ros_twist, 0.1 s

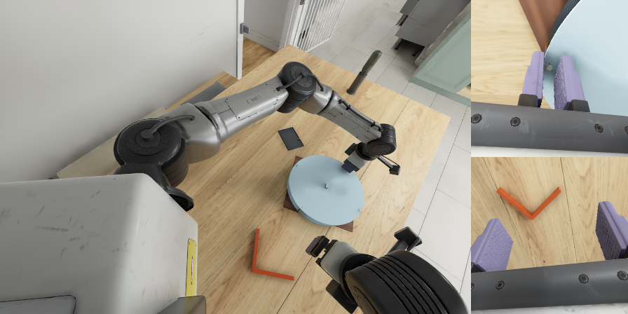R 362 38 274, 13 11 -98, 64 -77 0, 94. L 629 345 67, 1 -1 -100, -82 -58 0, 16. Base. Camera 165 66 689, 4 49 -87, 100 -8 0

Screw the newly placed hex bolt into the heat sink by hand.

right_twist: {linear: {x: 0.000, y: 0.000, z: 0.000}, angular: {x: 0.00, y: 0.00, z: 0.00}}
right_gripper: {position: 0.094}
left_twist: {linear: {x: 0.000, y: 0.000, z: 0.000}, angular: {x: 0.00, y: 0.00, z: 1.32}}
left_gripper: {position: 0.015}
cmd_vel: {linear: {x: 0.000, y: 0.000}, angular: {z: 0.00}}
